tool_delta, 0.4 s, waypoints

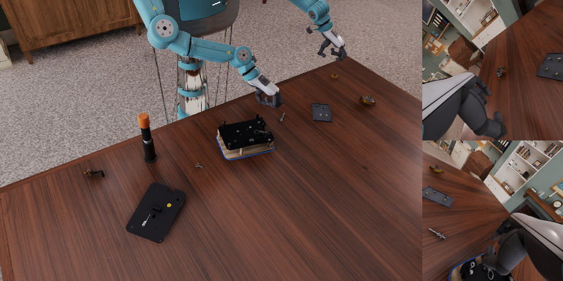R 222 807 959, 13 99 -8, 80 -16 -59, 6, tips 18 32 106, 18 63 108, 7 43 74. L 535 805 1291, 0 100 0, -88 0 48, 27, tips 17 -18 107, 16 -76 108, 6 -44 74. Base. Camera 1698, 0 72 70, 100 0 0

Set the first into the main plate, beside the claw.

R499500500500500500501t500500500i500500500m500500500 L501500499500500500499t500500500i500500500m500500500 B500574501
